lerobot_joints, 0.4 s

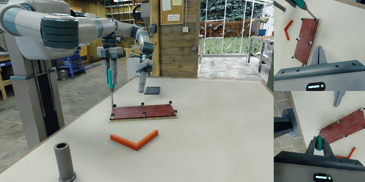R joints 80 26 -87 124 -97 96 24, 448 -72 919, -3 -4 -100, 96 -28 -1, 28. L joints 75 43 -99 107 -89 45 -79, 552 75 832, 0 -56 -83, -68 60 -41, 2. Torso joints 716. Base. Camera 882 -897 1156, -33 89 -30, 94 33 -5
{"right_j1.pos": 79.7, "right_j2.pos": 26.2, "right_j3.pos": -87.2, "right_j4.pos": 124.3, "right_j5.pos": -97.2, "right_j6.pos": 95.7, "right_j7.pos": 24.1, "right_grip.pos": 22, "left_j1.pos": 75.1, "left_j2.pos": 42.7, "left_j3.pos": -98.5, "left_j4.pos": 107.2, "left_j5.pos": -89.1, "left_j6.pos": 45.0, "left_j7.pos": -78.7, "left_grip.pos": 1, "t1.pos": 716.1, "forward.pos": 0.0, "left.pos": 0.0, "turn_left.pos": 0.0}

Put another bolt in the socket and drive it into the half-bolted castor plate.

{"right_j1.pos": 79.8, "right_j2.pos": 24.2, "right_j3.pos": -88.0, "right_j4.pos": 121.7, "right_j5.pos": -96.3, "right_j6.pos": 96.9, "right_j7.pos": 23.7, "right_grip.pos": 0, "left_j1.pos": 67.2, "left_j2.pos": 37.1, "left_j3.pos": -94.7, "left_j4.pos": 105.1, "left_j5.pos": -84.5, "left_j6.pos": 31.5, "left_j7.pos": -41.2, "left_grip.pos": 0, "t1.pos": 715.8, "forward.pos": 0.0, "left.pos": 0.1, "turn_left.pos": 0.0}
